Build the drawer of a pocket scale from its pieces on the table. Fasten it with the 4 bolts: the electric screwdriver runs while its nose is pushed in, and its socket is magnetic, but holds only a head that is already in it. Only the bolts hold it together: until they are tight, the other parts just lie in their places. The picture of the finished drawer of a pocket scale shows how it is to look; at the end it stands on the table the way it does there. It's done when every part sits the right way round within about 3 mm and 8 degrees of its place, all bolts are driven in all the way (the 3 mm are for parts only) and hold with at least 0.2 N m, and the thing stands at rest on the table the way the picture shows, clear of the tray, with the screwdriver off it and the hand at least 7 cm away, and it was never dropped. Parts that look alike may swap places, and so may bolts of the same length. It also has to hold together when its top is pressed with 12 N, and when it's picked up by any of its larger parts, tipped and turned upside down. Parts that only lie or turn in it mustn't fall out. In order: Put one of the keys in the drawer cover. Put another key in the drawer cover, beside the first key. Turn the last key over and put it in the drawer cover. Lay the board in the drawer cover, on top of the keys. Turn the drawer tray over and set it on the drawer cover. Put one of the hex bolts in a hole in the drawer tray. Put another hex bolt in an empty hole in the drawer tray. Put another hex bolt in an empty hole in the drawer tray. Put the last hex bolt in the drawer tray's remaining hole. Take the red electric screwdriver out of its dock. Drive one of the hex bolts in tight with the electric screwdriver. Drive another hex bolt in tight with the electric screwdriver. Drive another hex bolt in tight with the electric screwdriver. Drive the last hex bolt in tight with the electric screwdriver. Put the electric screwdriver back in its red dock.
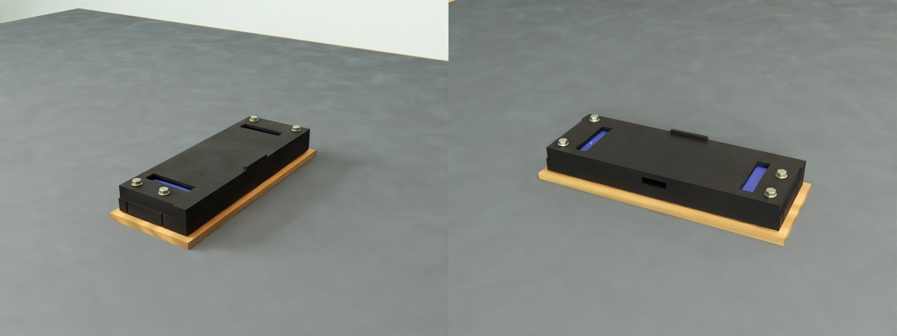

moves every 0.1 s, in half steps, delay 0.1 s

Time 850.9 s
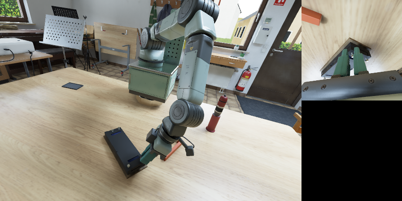C529 R504605329458591502488497401014e534489379

R500474500
R504464502500498500540
R512456510500496498540
R526456520500492496540
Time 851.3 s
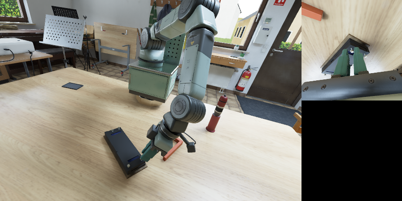C529 R504600329458591502489497401014e534485381

R546456532500484494540
R564462542502478492539e514440540
R576464550502474490500
R580466554502474490500
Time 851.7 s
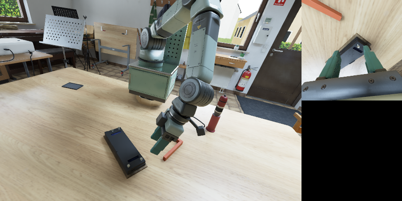C529 R513591335462592498499497400062e536473388

R582466558502472490500
R580466558504472490500
R582464558504472488500
R586464558506472488500
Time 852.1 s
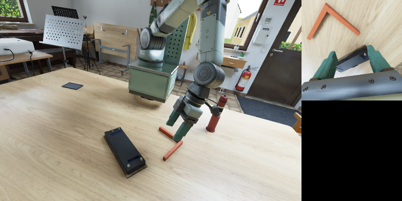C529 R530584347469595492519498402072e540462398

R584466558506472488500
R578470558506474490500
R580468558506474490500
R582468558508472490500e490470532
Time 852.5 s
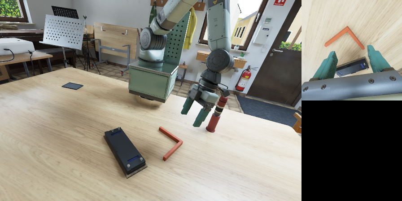C529 R547576359479597490538499408072e541453408

R580466558508472490500
R582464558508472490500
R582464558508474490500
R582464558508472490500
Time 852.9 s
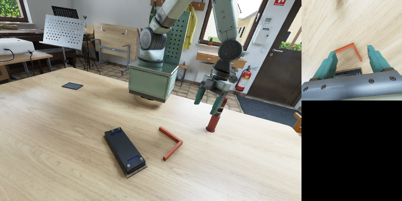C529 R564569371488599491556500417072e539447415

R580464558510472490500
R580464558510472490500
R572470552508476492500
R564476546508480494500
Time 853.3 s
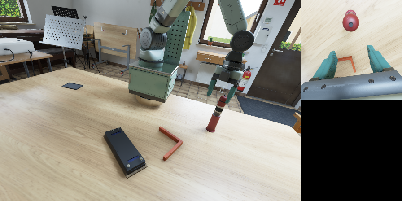C529 R581562383496600496572500430072e539444420

R544484532506486496500
R528490520504490498500
R512496508
hold
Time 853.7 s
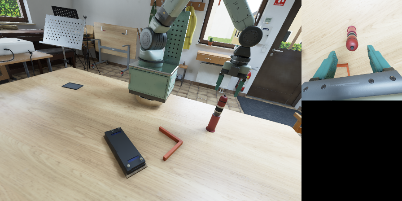C529 R591558390500600499579500439072e540444422

R500500500
hold
hold
R500500500
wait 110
R500502500
R502506500
R502516500500500500478
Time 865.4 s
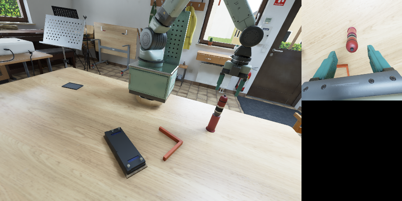C529 R592558390500600500579500439072e541444422

R504528500
R502542500
R502554500500500498500
R500560502500500498494
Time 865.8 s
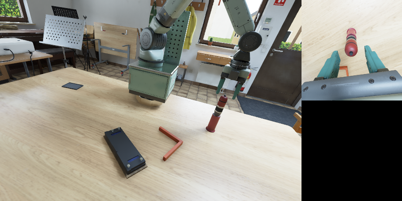C529 R592563390500600500579500439052e543447420

R498560502
R500550500
R500540498
R500530500
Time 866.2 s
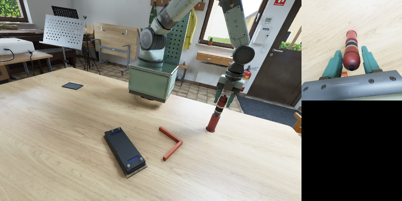C529 R592575390500600500579500439046e548452416

R500520500
R500512500
hold
hold
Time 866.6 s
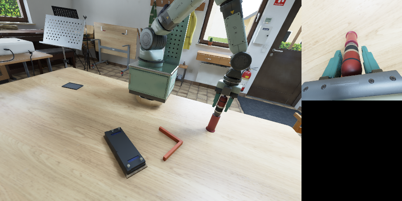C529 R592580390500600500579500439046e551455414

R500500500500500500460
R500500502500500500460
R500500502500500500460
R500500500500500500460
R502500498500500500490
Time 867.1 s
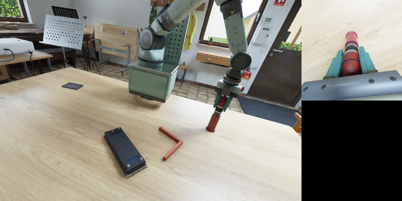C529 R592580391500600500579500439035e551455414

R502500498500500500490
R502500498500500500490
hold
hold
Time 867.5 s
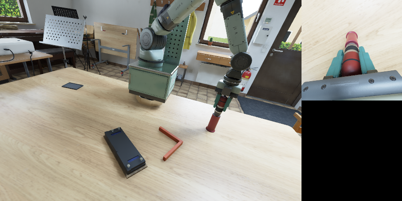C529 R592580390500600500579501439035e551455414

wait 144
R500496498
R500486498
R502468498
R500450498e474474512
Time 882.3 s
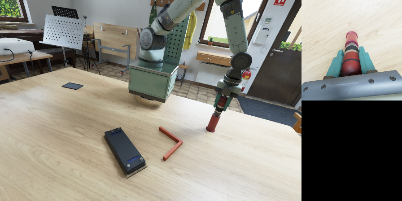C529 R592579390500600500579500439035e550455414

R500434498
R500424498
R500420500
R498422500
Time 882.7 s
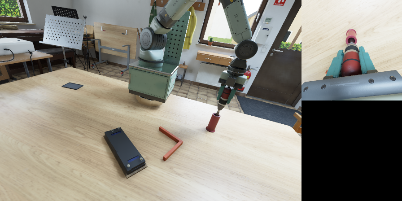C529 R592567390500600500579500439035e544448418

R492426498
R484436492500502500500
R468454482
R450474470500504500500
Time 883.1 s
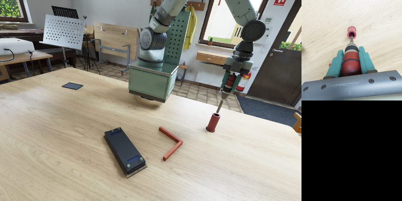C529 R591552389500600500579500439035e537442423

R430492460500506500500
R416502452500508500500
R408506453500506500500
R402510457500506502500
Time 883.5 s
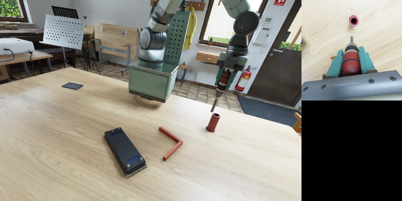C529 R577549382500600500577500436035e530439423

R400512461500506502500
R400514463500508500500
R400514467500508500500
R398512469500508500500
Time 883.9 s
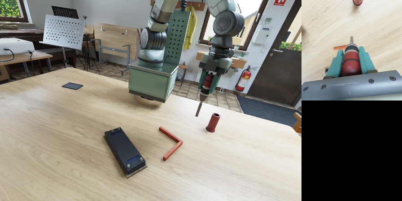C529 R557552373500600500574500432035e522438421

R396512471500506500500
R396514477500506500500
R398514481500506502500
R398512485500508502500
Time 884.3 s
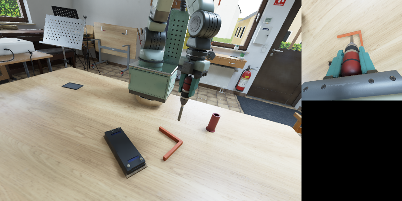C529 R536555368501600500570500429035e513437419

R398512485500508500500
R400510489500508500500
R398510493500506500500
R398510497500506502500
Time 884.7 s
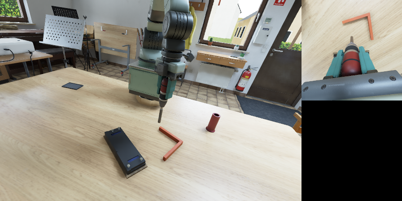C529 R514558365500600500566500425035e505438417

R398512499500506502500
R400512503500508500500
R404514507500508500500e448508494
R406516511500506500500
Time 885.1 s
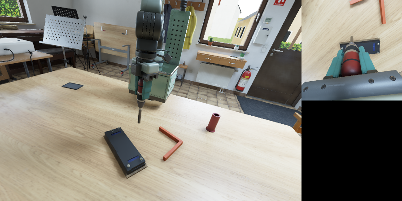C529 R494560364500600500563500422035e497439416

R420518510500506500500
R440520508
R464522504500502502500
R480524502
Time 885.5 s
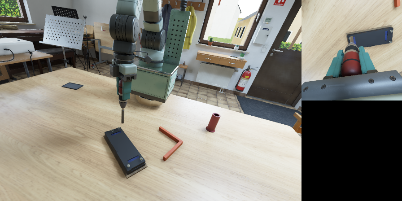C529 R477564366500600500559500420035e488441414

R494518502
R500512502
R500504500
hold
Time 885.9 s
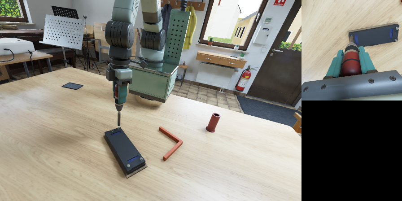C529 R475569367500600500559500419035e486443412

R500498500
hold
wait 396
R500502500
R500506500
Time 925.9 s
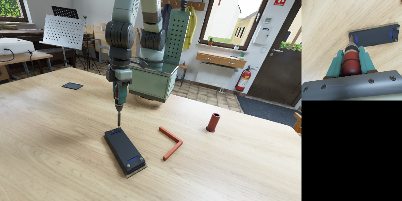C529 R475569367500600500559500419035e486443412

R500508500500502500500
R500508500
R500510500
R500510500
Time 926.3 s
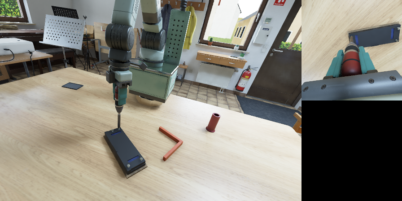C529 R475571367500600500559500419035e486444410

R500510500
hold
hold
R500504500
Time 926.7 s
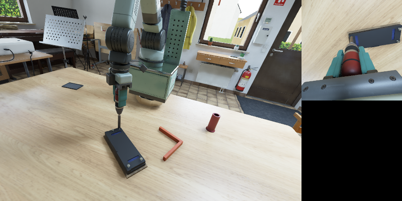C529 R475572367500600501559500419035e485445409

R500506500
hold
R500506500
R500506502
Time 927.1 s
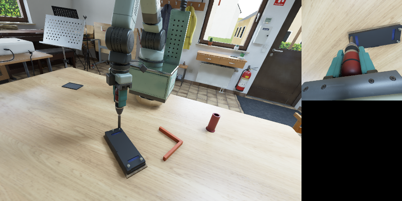C529 R475572367500600501559501419035e485445409

R500508502
hold
hold
R500506500
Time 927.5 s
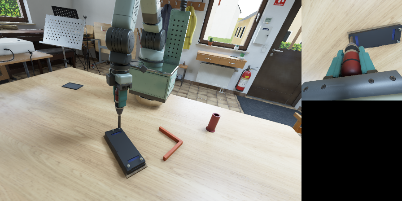C529 R475573367500600500559500419035e485445409

R500508500
hold
hold
hold
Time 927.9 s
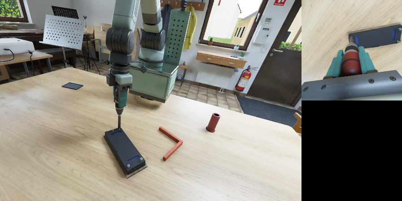C529 R475573367500600500559500419035e485445409

R500508500
hold
hold
hold
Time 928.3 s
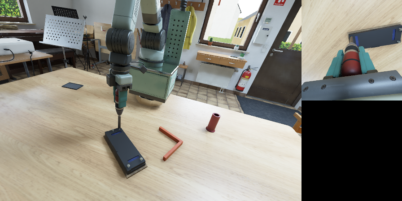C529 R475573367500600500559501419035e485445408

R500508502
hold
hold
hold
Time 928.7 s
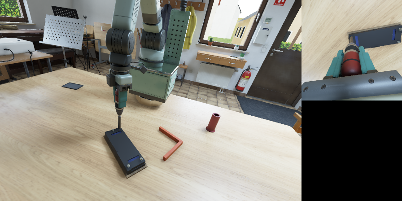C529 R475574367500600500559500419035e485445408

R500508500
hold
hold
hold
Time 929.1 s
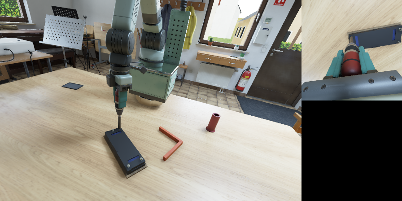C529 R475574367500600500559501419035e485446408

R500508500
hold
hold
R500508502
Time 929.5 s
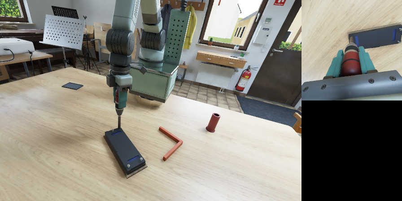C529 R475574367500600501559501419035e485446408

hold
hold
hold
R500508500
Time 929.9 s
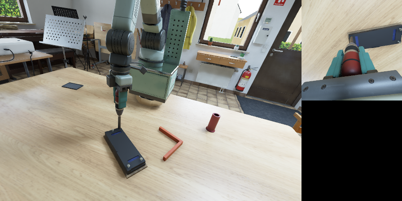C529 R475574367500600500559500419035e485446408

hold
hold
hold
R500508502
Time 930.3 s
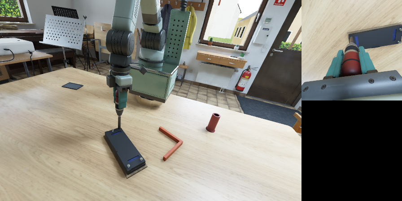C529 R475574367500600500559501419035e485446408

hold
hold
R500508500
hold
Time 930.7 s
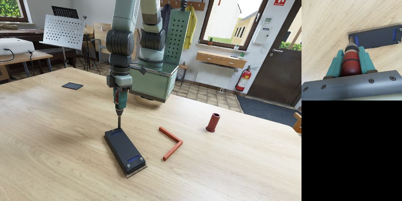C529 R475574367500600500559500419035e485446408

hold
hold
hold
hold
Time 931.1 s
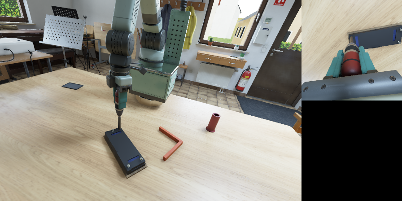C529 R475575367500600500559500419035e485446408

hold
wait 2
Re536504484
hold
hold
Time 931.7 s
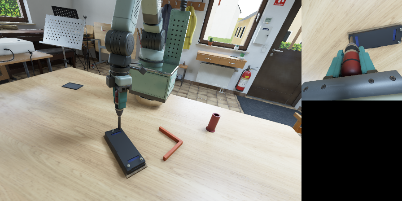C529 R475575367500600500559500419035e487446407

hold
hold
hold
hold
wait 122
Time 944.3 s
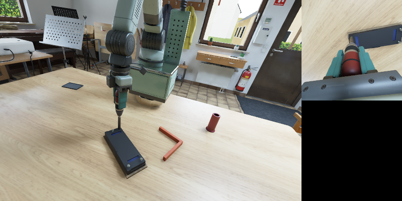C529 R475575367500600500559500419035e490446406

hold
hold
hold
hold
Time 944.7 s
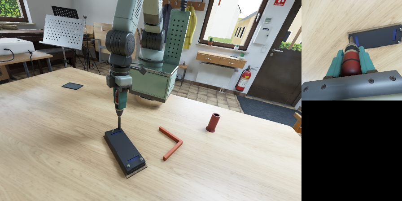C529 R475575367500600500559500419035e490446406

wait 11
R502502500502500500500
R504496496506500504500
R512496486514500510500
R520502476522500516500
R526504468528500520500
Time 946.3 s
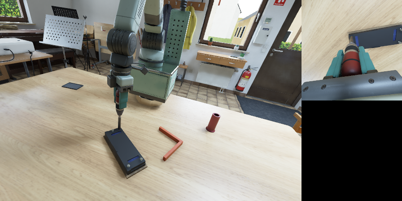C529 R476574365497600505558506419035e494447404

R526506466530500520500
R526510466530498522500
R526512468528498522500
R522512474524500520500
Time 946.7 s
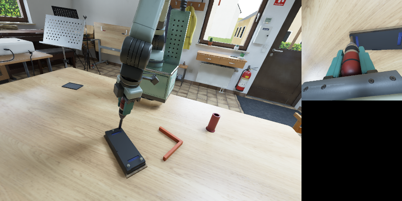C529 R481575359482595527556532423035e507457393

R516510478520500516500
R510502486512500510500
R504492492
R498480500498500498500
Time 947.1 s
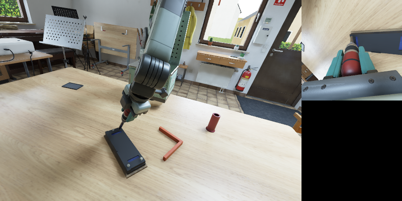C529 R484577354471587540551549430035e515467386

R494472504494500494500
R498472496490500494500
R504480480490500492500
R514482456486500488500
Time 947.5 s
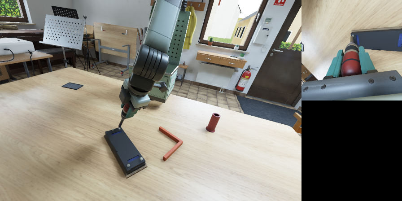C529 R484572354474589536552545428035e513462389

R518480434478500484500
R520482418472500482500
R522488414472500480500
R522496414472500478500
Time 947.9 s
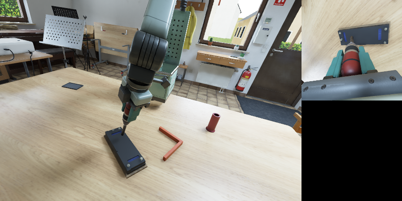C529 R487569342483596523556528422035e509460390

R520502416472500478500
R516504434476500484500
R512504452482500488500
R508504472
